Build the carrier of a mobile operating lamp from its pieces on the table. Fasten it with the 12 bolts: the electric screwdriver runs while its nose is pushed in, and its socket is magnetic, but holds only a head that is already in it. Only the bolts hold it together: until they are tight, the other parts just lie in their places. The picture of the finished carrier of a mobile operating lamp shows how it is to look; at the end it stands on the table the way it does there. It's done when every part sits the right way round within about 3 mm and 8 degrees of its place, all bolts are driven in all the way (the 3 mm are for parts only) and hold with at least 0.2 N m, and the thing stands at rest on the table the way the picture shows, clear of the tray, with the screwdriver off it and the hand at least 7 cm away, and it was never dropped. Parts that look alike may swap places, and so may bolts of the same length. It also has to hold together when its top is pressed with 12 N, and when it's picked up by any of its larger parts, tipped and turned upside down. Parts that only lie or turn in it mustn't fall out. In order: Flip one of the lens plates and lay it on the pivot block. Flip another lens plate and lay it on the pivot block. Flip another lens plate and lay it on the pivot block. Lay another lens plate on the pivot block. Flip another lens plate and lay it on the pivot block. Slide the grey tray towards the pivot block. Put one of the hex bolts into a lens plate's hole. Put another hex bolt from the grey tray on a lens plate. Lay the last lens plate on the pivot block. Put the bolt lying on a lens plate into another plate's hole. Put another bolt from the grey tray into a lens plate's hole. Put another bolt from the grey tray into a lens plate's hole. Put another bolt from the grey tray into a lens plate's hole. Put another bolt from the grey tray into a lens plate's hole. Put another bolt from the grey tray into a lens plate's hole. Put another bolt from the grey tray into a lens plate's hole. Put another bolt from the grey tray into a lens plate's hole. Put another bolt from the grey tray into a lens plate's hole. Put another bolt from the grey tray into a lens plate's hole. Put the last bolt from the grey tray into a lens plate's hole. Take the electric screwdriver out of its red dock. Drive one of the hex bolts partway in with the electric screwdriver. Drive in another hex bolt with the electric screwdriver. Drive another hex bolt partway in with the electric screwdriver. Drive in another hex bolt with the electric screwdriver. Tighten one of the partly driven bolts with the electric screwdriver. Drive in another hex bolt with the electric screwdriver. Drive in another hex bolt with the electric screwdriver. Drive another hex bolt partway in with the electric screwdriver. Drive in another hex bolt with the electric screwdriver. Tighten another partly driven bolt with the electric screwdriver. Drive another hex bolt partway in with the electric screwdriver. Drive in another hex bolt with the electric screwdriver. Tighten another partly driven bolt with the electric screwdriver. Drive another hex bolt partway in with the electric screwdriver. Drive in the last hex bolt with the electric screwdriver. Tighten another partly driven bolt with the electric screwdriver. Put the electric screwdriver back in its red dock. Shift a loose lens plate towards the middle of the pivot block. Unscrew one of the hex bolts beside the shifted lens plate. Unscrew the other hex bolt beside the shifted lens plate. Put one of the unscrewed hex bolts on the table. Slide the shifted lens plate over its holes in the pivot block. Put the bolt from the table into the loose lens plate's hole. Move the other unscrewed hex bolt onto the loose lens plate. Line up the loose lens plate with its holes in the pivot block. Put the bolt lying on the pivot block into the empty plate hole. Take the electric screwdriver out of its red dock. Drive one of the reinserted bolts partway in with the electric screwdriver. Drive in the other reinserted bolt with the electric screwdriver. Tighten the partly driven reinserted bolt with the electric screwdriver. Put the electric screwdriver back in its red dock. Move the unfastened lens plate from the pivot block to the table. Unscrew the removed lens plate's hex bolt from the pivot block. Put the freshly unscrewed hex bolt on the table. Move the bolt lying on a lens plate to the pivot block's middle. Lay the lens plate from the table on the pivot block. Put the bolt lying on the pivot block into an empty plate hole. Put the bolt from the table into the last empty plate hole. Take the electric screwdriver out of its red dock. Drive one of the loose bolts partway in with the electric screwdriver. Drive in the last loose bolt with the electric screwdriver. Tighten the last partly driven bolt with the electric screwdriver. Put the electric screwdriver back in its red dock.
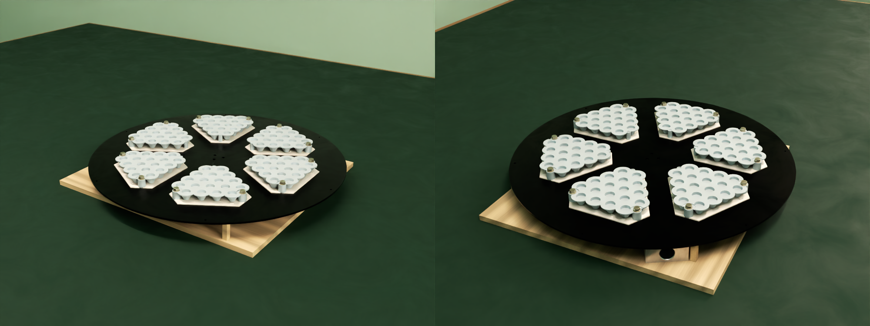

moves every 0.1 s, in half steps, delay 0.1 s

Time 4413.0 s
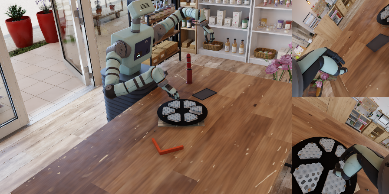C529 R527727645518597519567501426006t515526590i515553591m505536562e431708644 L603680767500600501432499573010t513473605i518449605m503450605e562647854

B490464517
B488457521
B487451524
B485445526
